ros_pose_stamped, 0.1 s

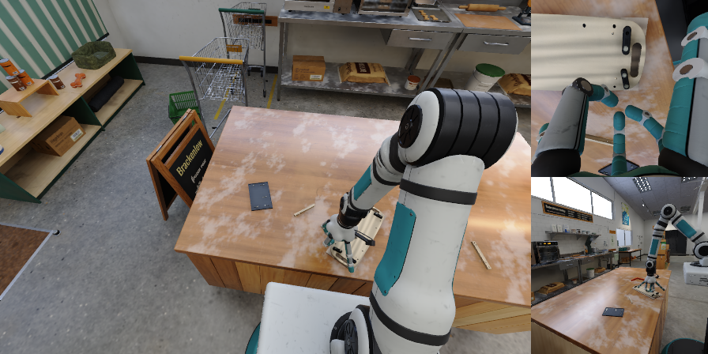R 414 -11 60, 0 0 -100, -10 99 0, 17, tips 0 -17 133, 113 -37 129, 10 13 133, -10 13 133, -112 -37 129. Base. Camera 17 198 900, 61 9 -78, 15 -99 0
pose: {position: {x: 0.4136, y: -0.0106, z: 0.0602}, orientation: {x: -0.051, y: 0.999, z: -0.001, w: 0.001}}
gripper: {position: 0.0174}
thumb: {thumb_x: 0.0000, thumb_y: -0.0167, thumb_z: 0.1329}
index: {index_x: 0.1132, index_y: -0.0368, index_z: 0.1289}
middle: {middle_x: 0.0098, middle_y: 0.0133, middle_z: 0.1327}
ring: {ring_x: -0.0102, ring_y: 0.0134, ring_z: 0.1327}
little: {little_x: -0.1124, little_y: -0.0369, little_z: 0.1288}
base: {forward: 0.0000, left: 0.0000, turn_left: 0.000}

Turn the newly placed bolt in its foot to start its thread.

pose: {position: {x: 0.4081, y: -0.0149, z: 0.0565}, orientation: {x: -0.206, y: 0.978, z: -0.001, w: 0.001}}
gripper: {position: 0.0277}
thumb: {thumb_x: 0.0000, thumb_y: -0.0214, thumb_z: 0.1328}
index: {index_x: 0.1127, index_y: -0.0366, index_z: 0.1291}
middle: {middle_x: 0.0126, middle_y: 0.0180, middle_z: 0.1326}
ring: {ring_x: -0.0130, ring_y: 0.0181, ring_z: 0.1327}
little: {little_x: -0.1125, little_y: -0.0369, little_z: 0.1294}
base: {forward: 0.0000, left: -0.0002, turn_left: 0.000}
